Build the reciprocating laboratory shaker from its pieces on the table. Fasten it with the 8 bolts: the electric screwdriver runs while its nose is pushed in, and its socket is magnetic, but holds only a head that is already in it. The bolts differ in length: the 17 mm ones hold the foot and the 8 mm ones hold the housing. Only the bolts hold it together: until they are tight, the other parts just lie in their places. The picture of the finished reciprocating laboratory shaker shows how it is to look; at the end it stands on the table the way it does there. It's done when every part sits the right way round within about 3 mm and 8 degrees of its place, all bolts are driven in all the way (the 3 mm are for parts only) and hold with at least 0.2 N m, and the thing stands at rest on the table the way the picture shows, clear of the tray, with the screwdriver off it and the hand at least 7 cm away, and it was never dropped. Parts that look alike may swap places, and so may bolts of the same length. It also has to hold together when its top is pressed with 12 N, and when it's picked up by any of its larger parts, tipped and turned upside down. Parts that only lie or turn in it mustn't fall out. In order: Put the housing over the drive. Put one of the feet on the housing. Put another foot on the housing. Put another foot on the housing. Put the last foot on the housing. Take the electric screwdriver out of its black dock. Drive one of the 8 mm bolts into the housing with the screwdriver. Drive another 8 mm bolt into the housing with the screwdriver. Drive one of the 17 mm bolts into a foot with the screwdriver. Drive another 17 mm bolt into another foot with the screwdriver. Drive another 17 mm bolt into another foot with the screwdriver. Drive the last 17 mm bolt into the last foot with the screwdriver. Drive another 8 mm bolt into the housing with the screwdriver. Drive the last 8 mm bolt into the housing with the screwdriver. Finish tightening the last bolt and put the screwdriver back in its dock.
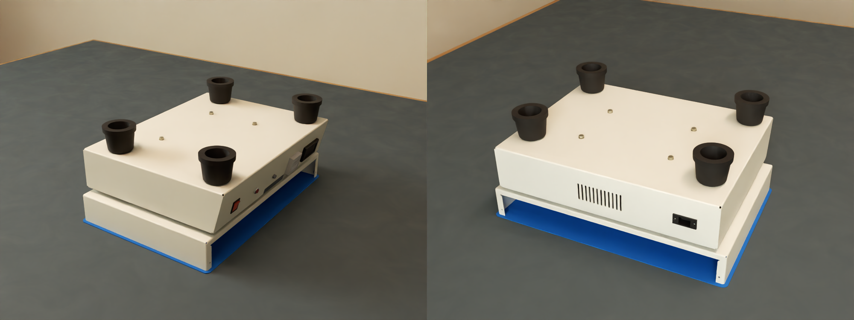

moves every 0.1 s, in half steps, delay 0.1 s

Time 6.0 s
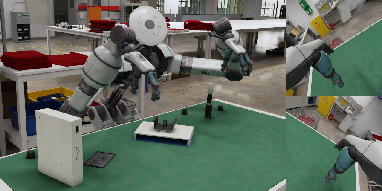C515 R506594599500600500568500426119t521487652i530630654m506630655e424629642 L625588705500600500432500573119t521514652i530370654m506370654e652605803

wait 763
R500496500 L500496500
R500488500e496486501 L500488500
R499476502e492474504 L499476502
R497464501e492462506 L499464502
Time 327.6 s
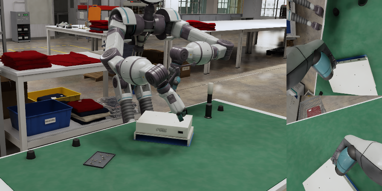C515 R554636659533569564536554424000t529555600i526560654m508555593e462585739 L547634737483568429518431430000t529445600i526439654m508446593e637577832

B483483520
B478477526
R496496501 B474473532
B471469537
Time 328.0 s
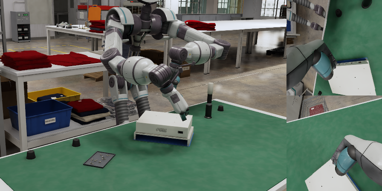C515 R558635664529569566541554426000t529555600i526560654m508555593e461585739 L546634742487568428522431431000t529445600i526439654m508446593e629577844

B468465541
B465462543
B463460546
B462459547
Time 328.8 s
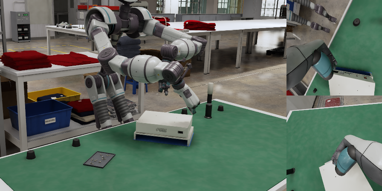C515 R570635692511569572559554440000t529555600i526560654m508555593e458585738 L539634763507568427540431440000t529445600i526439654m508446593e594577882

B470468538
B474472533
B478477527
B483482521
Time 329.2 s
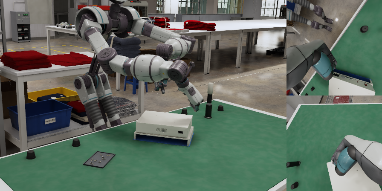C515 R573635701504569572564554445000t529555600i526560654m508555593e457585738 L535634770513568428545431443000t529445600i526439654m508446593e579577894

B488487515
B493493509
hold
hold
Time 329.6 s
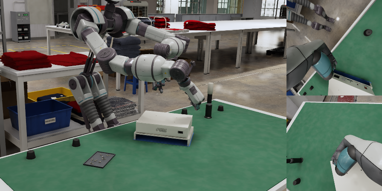C515 R574635706501569572566554447000t529555600i526560654m508555593e457585738 L533634772516568428547431445000t529445600i526439654m508446593e574577897

hold
hold
hold
hold
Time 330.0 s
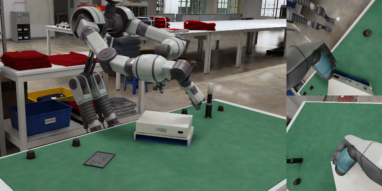C515 R575636706501569572566554447000t529555600i526560654m508555593e457585738 L534634772516568428547431445000t529445600i526439654m508446593e574577897

hold
hold
hold
hold
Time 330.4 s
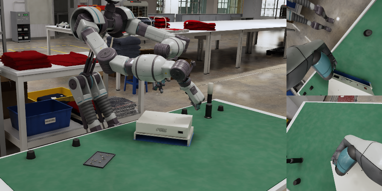C515 R574635706501569572566554447000t529555600i526560654m508555593e457585738 L534634773516568428547431445000t529445600i526439654m508446593e574577897

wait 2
Lt500500504i500496501m500500501
Lt499503523i499483504m499498516
Lt496525548i502458505m498481543
Lt492553549i503445501m500443556
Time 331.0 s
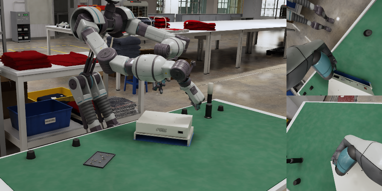C515 R574635706501569572566554447000t529555600i526560654m508555593e457585738 L534634773516568428547431445000t528449624i525421658m507444613e574577897

Lt494564528i507455497m501430542
Lt497541507i507476496m502445517
Lt499520497i505485496m502474501
Lt500508498m501491500
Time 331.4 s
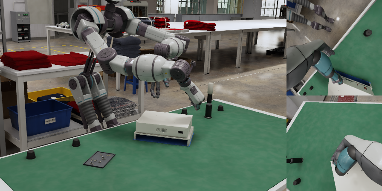C515 R574635706501569572566554447000t529555600i526560654m508555593e457585738 L534634772516568428547431445111t522508653i533380657m509373655e574577897

hold
Lm500498500
Rt500500502i500503501
Rt499499517i498519504m500501511
Rt496481544i500540506m499514538
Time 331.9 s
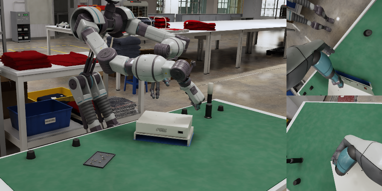C515 R574635706501569572566554447000t529555604i525565655m508554595e457585738 L534634772516568428547431445119t522514652i533374655m509370654e574577897

Rt493447550i503552502m499549557
Rt494435533i508548497m501565547
Rm502555522
Ri505517496m502532504
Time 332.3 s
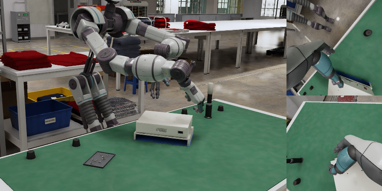C515 R574635706501569572566554447105t522493654i531622656m508615655e457585738 L534634773516568428547431445119t522514652i533374655m509369654e574577897

Rt499493498m501515500
hold
hold
Rt500499500
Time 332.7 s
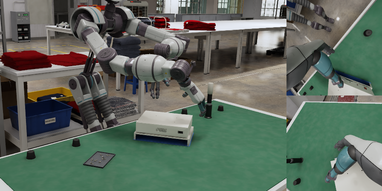C515 R574635706501569572566554447119t521486652i533630654m509630655e457585738 L534634772516568428547431445119t522514652i533374655m509369654e574577897

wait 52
Rt500503501i501496501m500499500 Lt500499500i500499500m500502500
R497500508503500499500t500507502i501493501m500496500 L505500504499496502500t500495501i500503500m500505500
R494500517506502496500t500510502i500490501m500492500 L513502506499492504500t500492501i500506500m500508500
R487498532511502491500t500511501i500490500m500490500 L521506511500484506500t500490501i500509500m500510500
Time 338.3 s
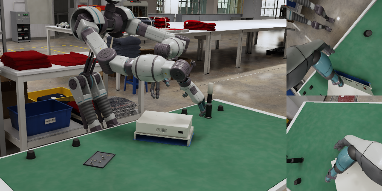C515 R574635707503568573566554448111t522493654i534622655m509626655e455587737 L535635773517568429549431447113t522509653i533378655m509374654e574577898

R481494544518502489500t500510500i500490500m500489500 L529510514499476510500t499490500i501510499m500511500
R476494557524504485500t500508499i500490499m500489499 L536512519497470514500t499490500i501510499m500511500
R473494567527506484500t500508500i500490500m500489500 L545512522497466516500t500490500i500510500m500511500
R471496574529504482500t500509500i500489500m500489500 L547510522497464516500t500489500i500509500m500511500
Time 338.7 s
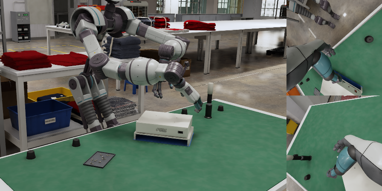C515 R570634718511557582570554453085t522505653i534609654m509612654e442596737 L542637777525569432565436459087t521496653i534390654m509388654e574581905

R471494574532504481500t500511500i500489500m500489500 L547510522497462516500t500489500i500510500m500511500
R471496574532504481500t500509500i500495500m500489500 L545512522497462516500t500488500i500510500m500511500
R471494574532506481500t500509500i500495500m500495500e428554518 L547510522497462516500t500491500i500505500m500505500
R471494574532504481500t500502500m500495500 L545512522497462516500t500497500i500504500m500505500
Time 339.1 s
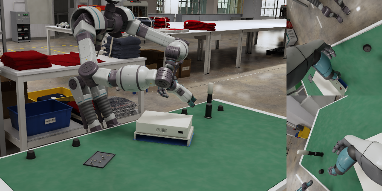C515 R564632734519537591575553462063t522516654i534599655m509599655e428608739 L552639782535571439580444480061t521483653i534402655m509401654e574585914

R470494576530504481500t500502500i500497500 L546510520497462516500t500498500
R471494579530504481500t500499500i500499500m500499500 L546512520497464516500t500498500i500503500
R471496579532506481500t500507499i500496500m500497499 L550510521497464516500t501490499i500506499m500505499
R476496572529504482500t500514498i499493499m500493498 L547512522497462516500t501485498i499508499m500508498e500508538
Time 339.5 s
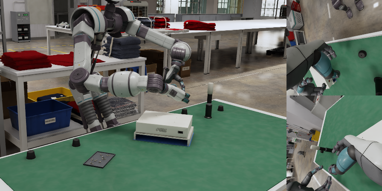C515 R558630750526516595581550469058t522518654i534596655m509597654e415619746 L562641786541574447588453503054t522479653i534406654m509404654e574588922

R479496561524504485500t501515498i499492499m500492499 L547512524497462516500t500501500i500498500m500499500
R485494544518502489500t500497500i500503500m500502501 L547510524497462516500t499507501
R490498528513502492500 L549512525497462516500
R497498514508500496500t499490501 L547512522497462516500
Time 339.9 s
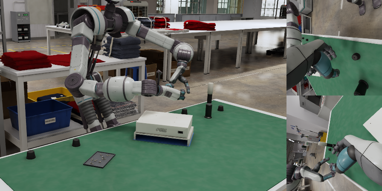C515 R555628760529502596584547474050t522524653i533594654m509594654e408626751 L572644792546578458589464529055t521479653i534404654m509404654e573590929

L550512521497464514500
L550512521497464514500
L550512521497462516500
L550512521497462516500
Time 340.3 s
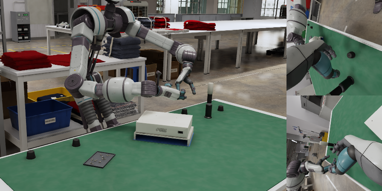C515 R555628760529500596584547474056t521520653i533596654m509596655e408627752 L582646797546583469581474552056t521480653i534404654m509403654e572593935

L551510519495462515500
L549510519497462516500
L549510519497462516500
L548510520497464514500e497500520
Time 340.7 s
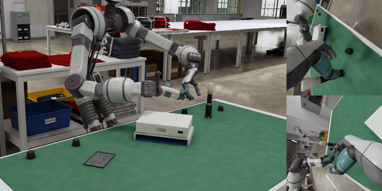C515 R555628760529500596584547474056t521520653i533596654m509596655e408626752 L592648801543588479567484573056t521480653i534404654m509403654e571595939

L549514523497464514500
L551510524496462513500
L549512523497462516500
L551512524497462516500
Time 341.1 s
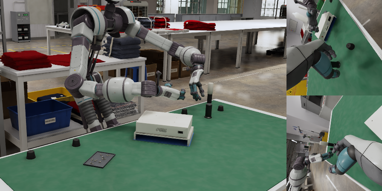C515 R555628760529500596584547474056t521520653i533596654m509596655e408626752 L603651807537592489544493590056t521480653i534404654m509403654e570596943

L552510522497462516500
L552512522497462516500
L552510522497464514500
L553510524497464514500
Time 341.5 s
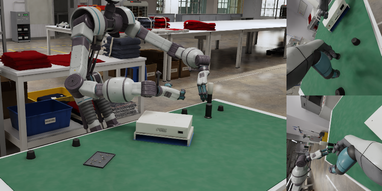C515 R555628760529500596584547474056t521520653i533596654m509596655e408626752 L614654812528596496519499598056t521480653i534404654m509403654e569597945

L551512524497462514500
L549512523497462516500
L551512524497462516500
L550512526497462514500e500500506
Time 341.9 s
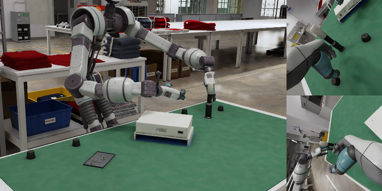C515 R555628760529500596584547474056t521520653i533596654m509596655e408626752 L622656816518598500495501600056t521480653i534404654m509403654e568598945

L553512524497462514500
L551510524497462514500
L550510521497464514500
L546510520498466512500
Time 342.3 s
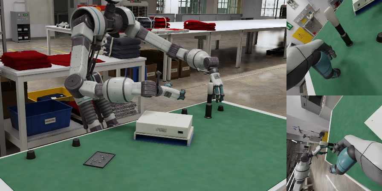C515 R555628760529500596584547474056t521520653i533596654m509596655e408627752 L632658822507600501469501595056t521480653i534404654m509403654e568599945

L542508519496470511500
L531506515497478508500
L521504511499486504500
L509502503499494502500
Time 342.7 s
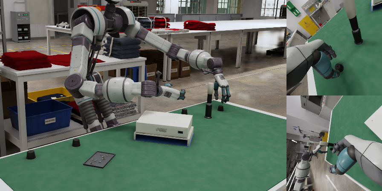C515 R555628760529500596584547474056t521520653i533596654m509596655e408627752 L639660825500600500453500589056t521480653i534404654m509403654e568599944

L504500501500498500500
hold
hold
hold
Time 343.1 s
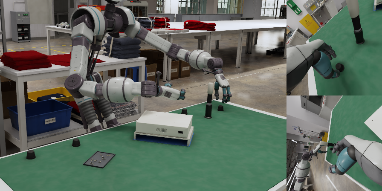C515 R555628760529500596584547474056t521520653i533596654m509596655e408627752 L639660825500600500453500588056t521480653i534404654m509403654e568599944

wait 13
L500502500
L502510501
L502520501
L500530500
L498536499
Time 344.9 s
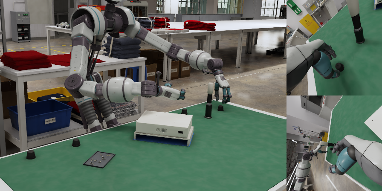C515 R555628760529500596584547474056t521520653i533596654m509596655e408627752 L640662825500600500453500588056t521480653i534404654m509403654e567600944

L498538499
L501536498t500496500i500502500m500502500e496506492
L501526498t500493500i500505500m500504500
L500518500m500504500
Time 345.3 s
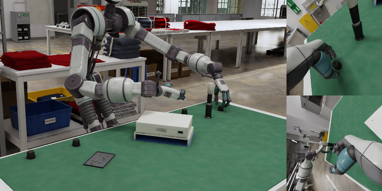C515 R555628760529500596584547474056t521520653i533596654m509596655e408626752 L639670825500600500453500588051t521477653i534406654m509405654e567602942

Lt500495500i500504500m500504500
L500504500t500496500i500504500m500504500
Lt500496500i500504500m500504500
Lt500496500i500504500m500504500
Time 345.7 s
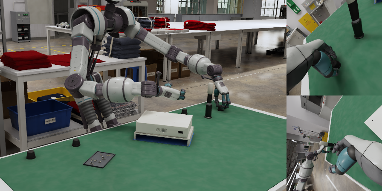C515 R555628760529500596584547475056t521520653i533596654m509596655e408626752 L639672825500600500453500588041t521472653i534411654m509410654e566603942

Lt500496500i500504500m500504500
Lt500496500i500504500m500504500
Lt500496500i500504500m500504500
Lt500496500i500504500m500504500
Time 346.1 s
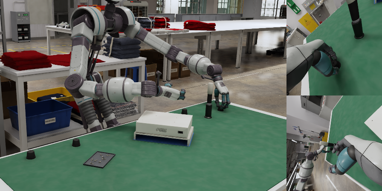C515 R555628760529500596584547474056t521520653i533596654m509596655e408626752 L639672825500600500453500588031t522467653i534416654m509415654e566603942

Lt500496499i500504500m500504500
Lt500500499i500504500m500499500
Lt500499500i500499500m501500500
Lt500493498i500501499m500503499
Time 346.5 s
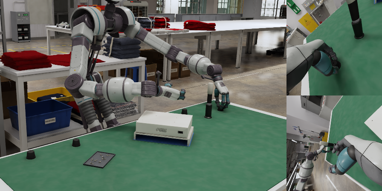C515 R555628760529500596584547474056t521520653i533596654m509596655e408626752 L639672825500600500453500588028t522466653i534419655m509416654e566603942

Lt501487497i499504499m500506498
Lt501485497i499506499m499507498
Lt501487497
Li499506498
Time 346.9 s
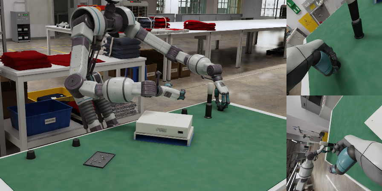C515 R555628760529500596584547474056t521520653i533596654m509596655e408626752 L639672825500600500453500588025t522463653i534419655m509417654e566603942

hold
hold
hold
hold
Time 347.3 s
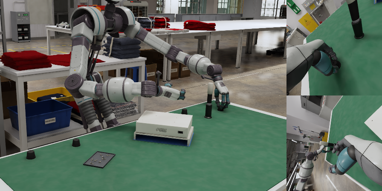C515 R555628760529500596584547474056t521520653i533596654m509596655e408626752 L639672825500600500453500588025t522463653i533419654m508417654e566603942

hold
Lt500488497
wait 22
Lt500488497
hold
hold
hold
hold
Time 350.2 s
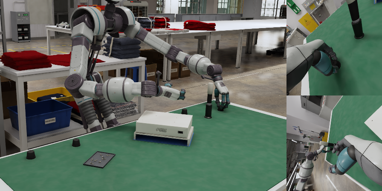C515 R555628760529500596584547474056t521520653i533596654m509596655e408626752 L639672825500600500453500588025t521463653i533419654m508417654e566603942

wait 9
R499500497
R492498491 L500492500
R488498479 L498480499
R477496461 L496462499498500499500
R469492441 L491452497496500501500m500507497
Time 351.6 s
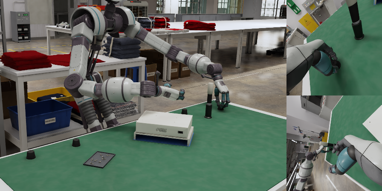C515 R552627754529500596584547474056t521520653i533596654m509596655e407626751 L639667824501600499453501588025t521463653i533419654m508417654e567602943

R461488423e484476478 L479448493489502501500
R457488416 L467452485482506502500
R454490413 L456462481474508502500
R452490410 L445468475468508502500
